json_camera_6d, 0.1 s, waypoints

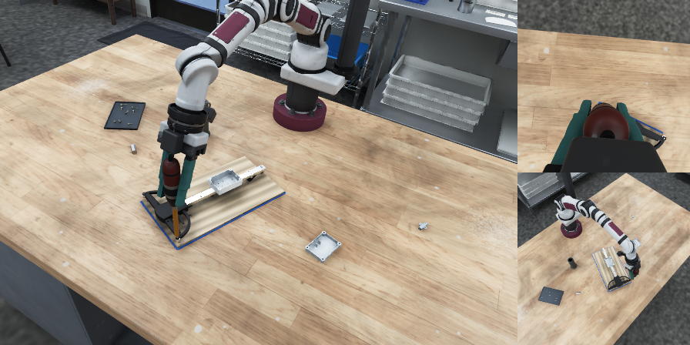R -166 43 738, -26 89 37, -86 -39 34, 32. Camera 1448, 8 -75 -66
{"arm": {"position": [-0.166, 0.043, 0.738], "rotation": [-0.443, 0.231, -0.866, -0.858, -0.388, 0.336], "gripper": 0.032}}

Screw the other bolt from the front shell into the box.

{"arm": {"position": [-0.164, 0.045, 0.739], "rotation": [-0.444, 0.236, -0.865, -0.860, -0.382, 0.337], "gripper": 0.001}}
